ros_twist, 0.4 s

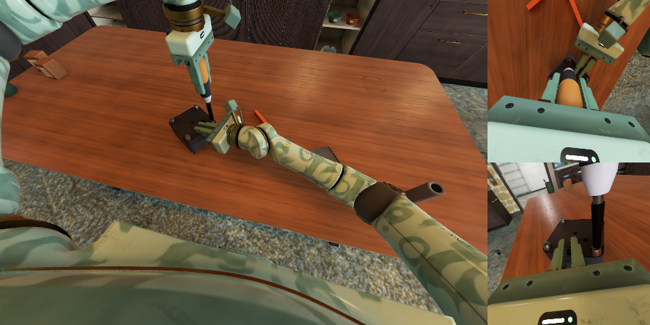R 483 230 94, 22 94 -25, 97 -22 1, 10. L 522 206 224, 1 -1 -100, -100 0 -1, 34. Base. Head 14 60. Camera 180 16 481, 48 12 -87, 24 -97 0

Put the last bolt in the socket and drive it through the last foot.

right_twist: {linear: {x: 0.000, y: 0.000, z: 0.000}, angular: {x: 0.00, y: 0.00, z: 0.00}}
right_gripper: {position: 0.010}
left_twist: {linear: {x: 0.000, y: -0.002, z: 0.002}, angular: {x: 0.00, y: 0.00, z: 0.00}}
left_gripper: {position: 0.000}
cmd_vel: {linear: {x: 0.000, y: 0.000}, angular: {z: 0.000}}
head: {pan: 0.00, tilt: 0.00}
